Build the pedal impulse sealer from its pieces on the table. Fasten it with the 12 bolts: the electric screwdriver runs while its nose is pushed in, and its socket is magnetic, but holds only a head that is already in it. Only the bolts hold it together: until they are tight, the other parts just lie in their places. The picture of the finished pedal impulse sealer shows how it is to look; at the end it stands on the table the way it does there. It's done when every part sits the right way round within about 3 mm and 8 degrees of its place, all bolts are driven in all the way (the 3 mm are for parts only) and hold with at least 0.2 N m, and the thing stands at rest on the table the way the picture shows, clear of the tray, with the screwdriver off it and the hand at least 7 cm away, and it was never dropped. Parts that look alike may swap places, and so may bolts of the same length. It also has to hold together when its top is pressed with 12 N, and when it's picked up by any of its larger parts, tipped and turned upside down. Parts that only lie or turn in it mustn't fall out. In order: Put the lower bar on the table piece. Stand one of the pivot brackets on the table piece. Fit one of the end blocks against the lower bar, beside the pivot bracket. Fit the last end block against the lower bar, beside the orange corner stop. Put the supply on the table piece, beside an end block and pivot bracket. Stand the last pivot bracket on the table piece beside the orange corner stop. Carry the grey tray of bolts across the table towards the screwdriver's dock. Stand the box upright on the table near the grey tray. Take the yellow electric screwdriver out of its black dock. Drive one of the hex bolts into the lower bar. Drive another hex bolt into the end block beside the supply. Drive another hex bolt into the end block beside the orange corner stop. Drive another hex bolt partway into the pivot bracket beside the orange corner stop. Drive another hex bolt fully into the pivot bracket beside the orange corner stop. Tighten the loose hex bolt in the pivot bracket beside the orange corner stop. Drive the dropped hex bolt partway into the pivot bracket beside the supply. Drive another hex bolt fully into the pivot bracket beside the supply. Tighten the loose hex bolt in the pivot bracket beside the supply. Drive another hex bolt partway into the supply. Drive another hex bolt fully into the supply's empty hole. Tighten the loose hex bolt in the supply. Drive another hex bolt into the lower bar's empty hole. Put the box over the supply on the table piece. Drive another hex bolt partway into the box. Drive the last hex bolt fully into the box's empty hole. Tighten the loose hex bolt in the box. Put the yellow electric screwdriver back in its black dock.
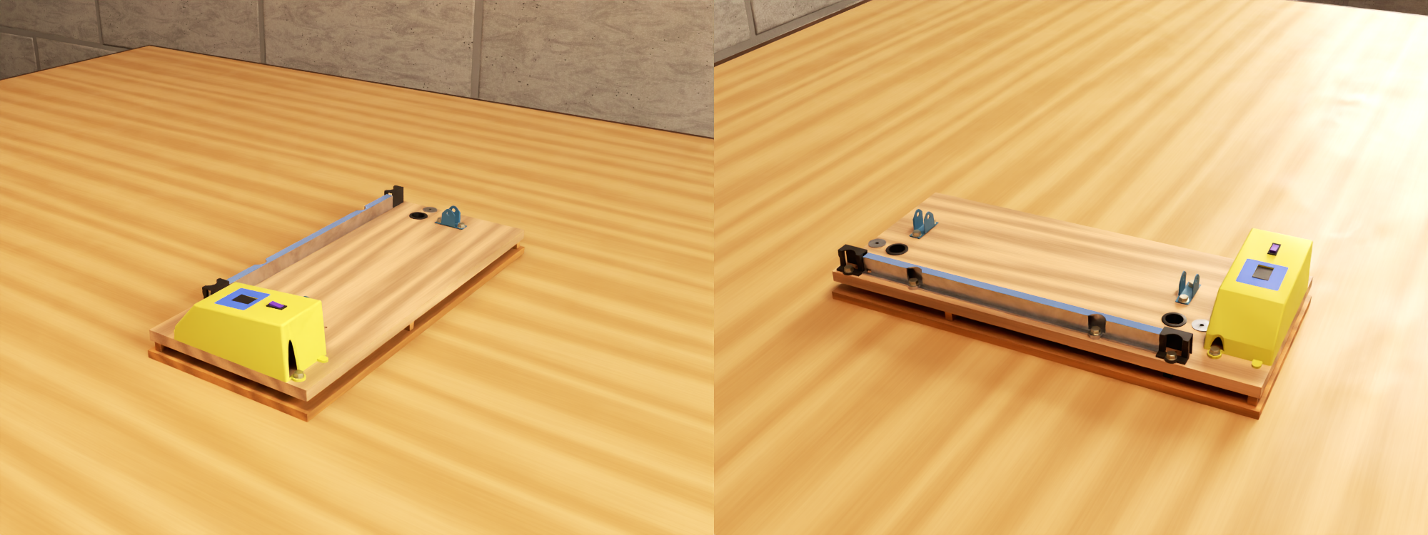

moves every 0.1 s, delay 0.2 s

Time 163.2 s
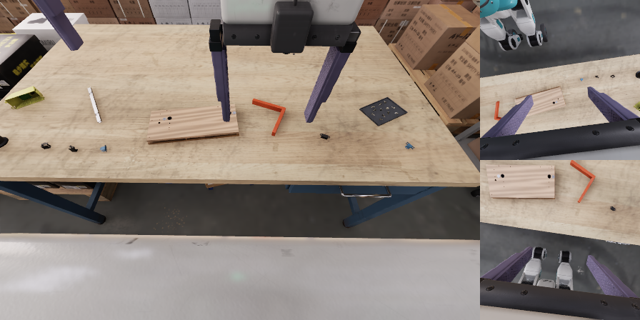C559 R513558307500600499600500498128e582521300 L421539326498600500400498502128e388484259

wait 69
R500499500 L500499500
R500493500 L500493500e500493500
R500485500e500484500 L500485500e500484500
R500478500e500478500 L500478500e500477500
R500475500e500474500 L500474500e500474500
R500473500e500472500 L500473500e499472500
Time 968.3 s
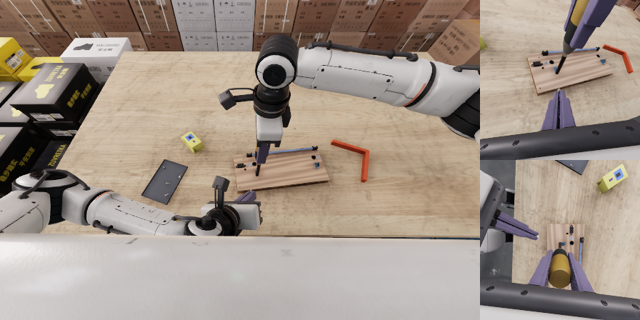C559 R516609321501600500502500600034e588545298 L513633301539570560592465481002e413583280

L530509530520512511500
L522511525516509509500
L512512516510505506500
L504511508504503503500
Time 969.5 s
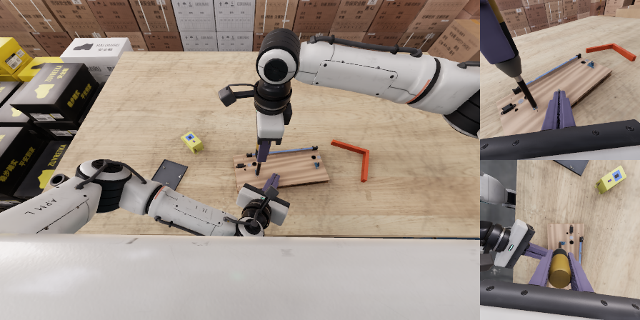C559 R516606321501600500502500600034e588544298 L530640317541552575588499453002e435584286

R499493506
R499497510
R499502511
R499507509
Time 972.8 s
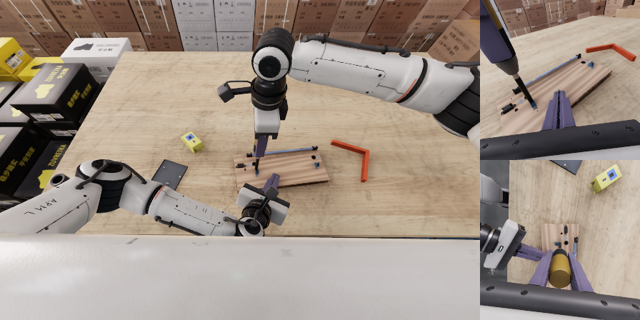C559 R516609326501600501502499600034e586545299 L530640317541552575588499453002e435584286

R500500500
R500500500
hold
hold
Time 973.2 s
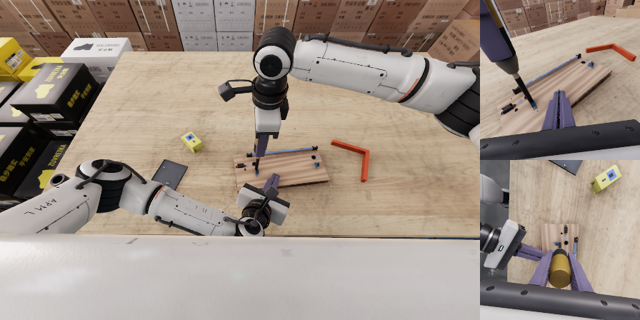C559 R516608326500600500502500600034e586545299 L530640317541552575588499453002e435584286

hold
hold
R500501500
R500504500
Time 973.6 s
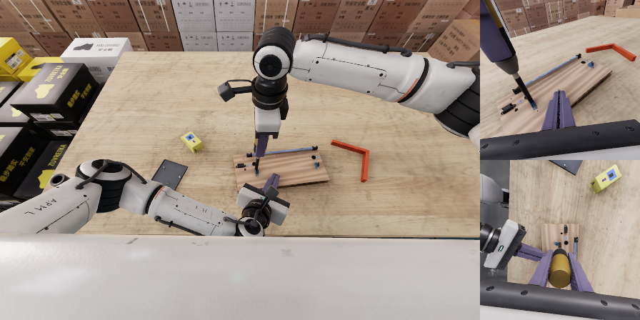C559 R516608326501600500502500600034e586545299 L530640317541552575588499453002e435584286

R500506500
R500506500
hold
hold
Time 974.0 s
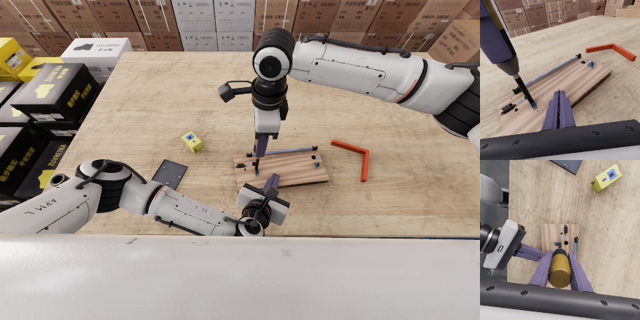C559 R516609326501600500502500600034e586545299 L530640317541552575588499453002e435584287

hold
hold
hold
hold
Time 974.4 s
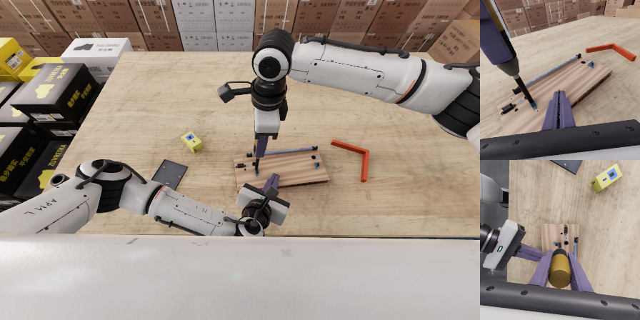C559 R516609326501600500502500600034e586545299 L530640317541552575588499453002e435584287

R500504500
R501505500
hold
hold
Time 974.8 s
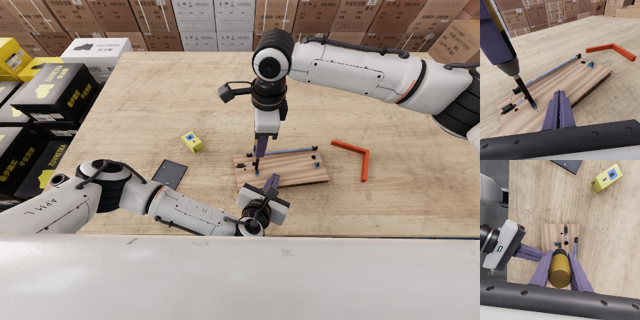C559 R516609326501600500502500600034e586545299 L530640317541552575588499453002e435584287

R500504500
hold
hold
hold
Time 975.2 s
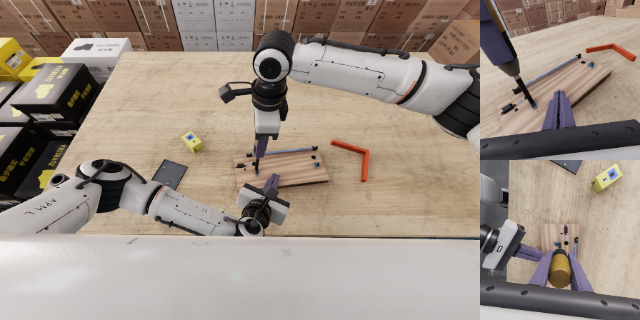C559 R516610326501600500502500600034e586545299 L530640317541552575588499453002e435584287

hold
R500504500
R501503500
R501500500
